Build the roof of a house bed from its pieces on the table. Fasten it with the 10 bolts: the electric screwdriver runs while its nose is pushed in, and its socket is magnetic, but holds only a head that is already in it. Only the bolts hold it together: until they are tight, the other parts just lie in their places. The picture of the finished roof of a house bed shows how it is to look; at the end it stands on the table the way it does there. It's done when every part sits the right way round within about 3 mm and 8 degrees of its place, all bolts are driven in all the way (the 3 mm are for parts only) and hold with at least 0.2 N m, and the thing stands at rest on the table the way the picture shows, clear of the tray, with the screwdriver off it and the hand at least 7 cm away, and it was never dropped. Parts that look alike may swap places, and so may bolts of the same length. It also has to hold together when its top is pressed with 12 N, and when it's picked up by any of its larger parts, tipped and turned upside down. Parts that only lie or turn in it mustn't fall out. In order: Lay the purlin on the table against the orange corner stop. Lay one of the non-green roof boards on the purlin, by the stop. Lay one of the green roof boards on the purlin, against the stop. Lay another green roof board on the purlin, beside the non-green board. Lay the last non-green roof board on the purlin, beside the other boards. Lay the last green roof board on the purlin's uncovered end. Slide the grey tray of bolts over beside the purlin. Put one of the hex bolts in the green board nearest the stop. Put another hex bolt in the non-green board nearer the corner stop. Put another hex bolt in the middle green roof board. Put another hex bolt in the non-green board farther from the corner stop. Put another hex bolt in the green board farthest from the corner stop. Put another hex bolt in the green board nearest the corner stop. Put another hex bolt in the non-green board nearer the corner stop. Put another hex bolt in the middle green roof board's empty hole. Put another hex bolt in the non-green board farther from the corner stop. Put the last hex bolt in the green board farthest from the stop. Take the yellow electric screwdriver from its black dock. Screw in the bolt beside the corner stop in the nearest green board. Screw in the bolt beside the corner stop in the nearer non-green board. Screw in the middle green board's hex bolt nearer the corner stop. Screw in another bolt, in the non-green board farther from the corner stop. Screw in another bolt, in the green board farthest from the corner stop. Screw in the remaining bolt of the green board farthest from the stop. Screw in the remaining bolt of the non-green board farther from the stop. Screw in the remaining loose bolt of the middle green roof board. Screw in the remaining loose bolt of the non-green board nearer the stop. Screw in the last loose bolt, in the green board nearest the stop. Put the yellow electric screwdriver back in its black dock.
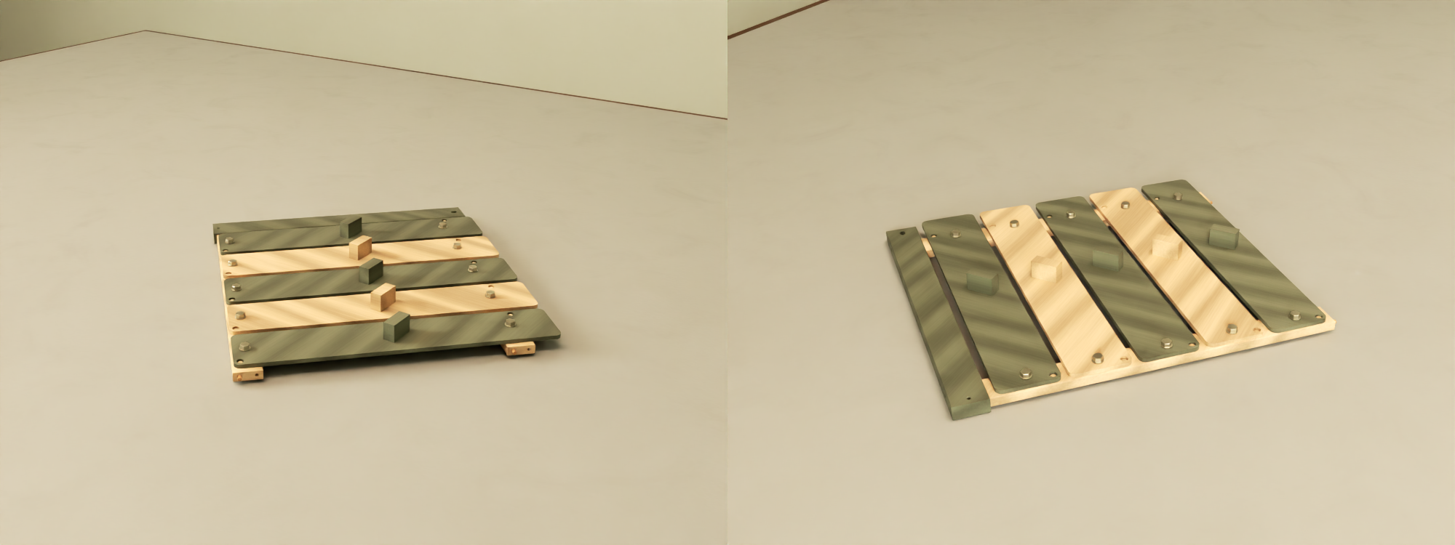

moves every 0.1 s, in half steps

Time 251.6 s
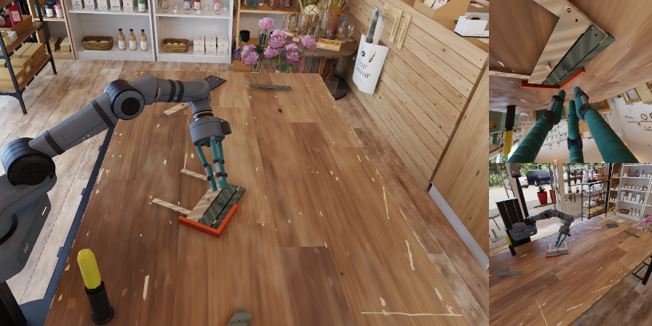C537 R493680460528564429570537561022e425623478

R519488472496496502500
R535482451495494503500
R547474431491492505500e527474458
R557468412489488506500
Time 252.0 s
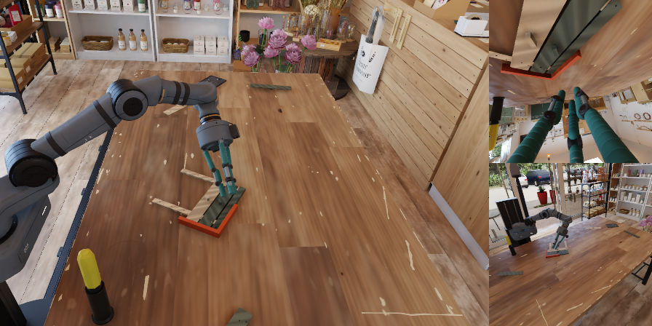C537 R501675448530561427565543562022e429620473

R562462393488486507500e531460433
R561458378484484509500e535456422
R562460363483482511500
R556458348484480513500e525450400
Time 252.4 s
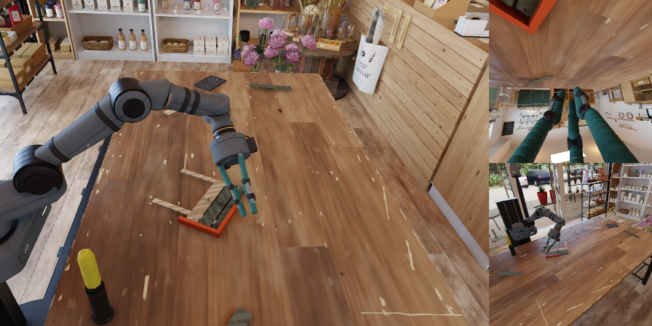C537 R515666419535555424554555564022e436611456

R544460343484478516500e519446389
R535466335484476520500
R525470333481470524500e496446381
R512480343481462528500
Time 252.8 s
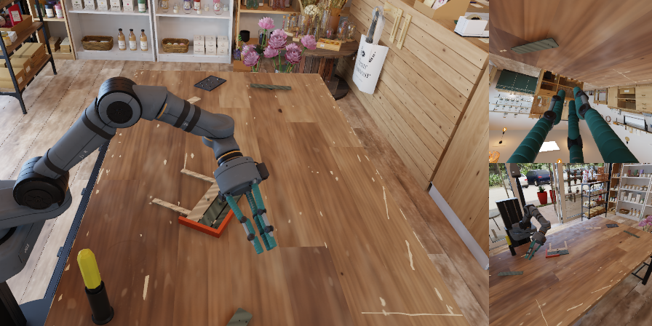C537 R522659383543550425529571564022e438600431

R499496357484456534500e469450385
R485512381487452535500
R471526409490452535500
R454538434492452536500e450466418
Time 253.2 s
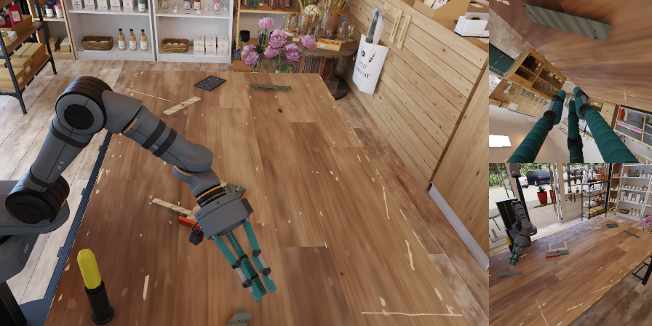C537 R518663359554556437486580559022e430590408

R444546453497452536500
R434552468500456534500
R431552486502460529500
R432548496503466526500
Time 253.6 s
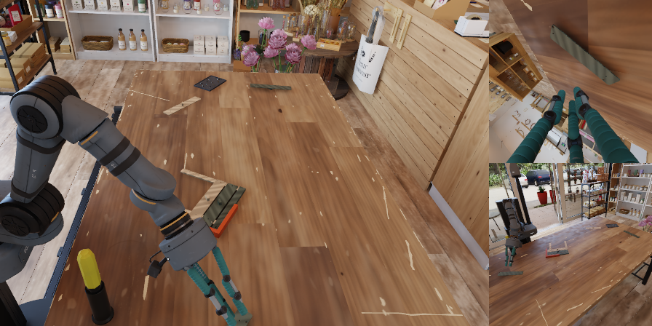C537 R503674353557569455450573547022e419584395

R438540500505472522500
R447534504505478518500
R461526503504486511500
R477516504504492507500
